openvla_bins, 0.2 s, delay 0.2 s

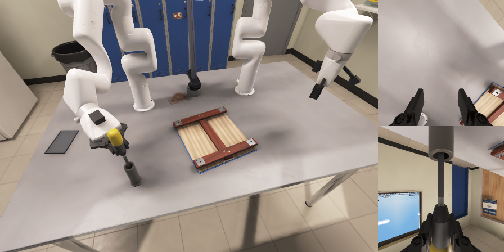R -227 62 554, 71 64 -29, 68 -53 51, 29. L 562 -155 759, 1 71 71, -61 57 -55, 60. Camera 658, -2 -71 -71

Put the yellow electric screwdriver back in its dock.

128 143 143 128 128 128 1 128 128 128 128 128 128 173
